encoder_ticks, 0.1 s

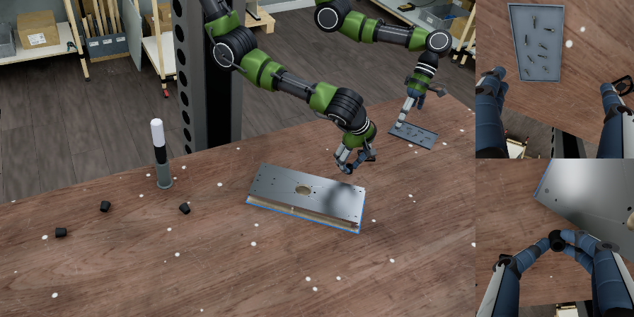R joints -19 25 64 35 -67 118, 604 17 844, -1 0 -100, -29 -96 0, 13, tips 0 -14 145, 12 16 146, -12 17 147. L joints 23 17 77 40 -98 86, 547 348 853, 0 1 -100, 25 -97 -1, 126, tips 0 75 145, 12 -74 147, -12 -74 147. Torso joints 700. Base. Camera 1125 -775 1683, -59 44 -68, 58 81 2
1836,2327,2774,2443,1286,3391,13,0,-14,145,12,16,146,-12,17,147,2314,2236,2927,2501,929,3024,126,0,75,145,12,-74,147,-12,-74,147,700,0,0,2048

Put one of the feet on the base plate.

1887,2365,2728,2401,1354,3485,0,0,-5,142,12,8,144,-12,8,144,2313,2236,2927,2501,929,3025,126,0,75,145,12,-74,147,-12,-74,147,700,0,0,2048
